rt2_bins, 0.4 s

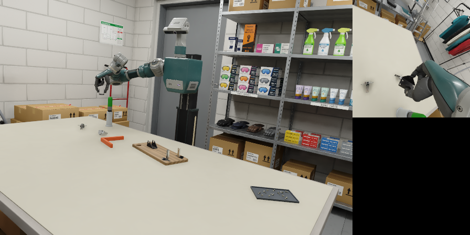R 433 -290 250, 0 -1 -100, 79 -61 1, 15, tips 14 25 124, 15 66 125, 7 45 63, -10 43 56, -22 42 51. Base. Camera 1476 1071 420, -79 -59 -18, -61 79 9

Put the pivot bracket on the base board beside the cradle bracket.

0 139 194 129 129 128 145 254 128 128 128 128 128 128 128 128 128 128 128 128 128 128 128 128 128 128
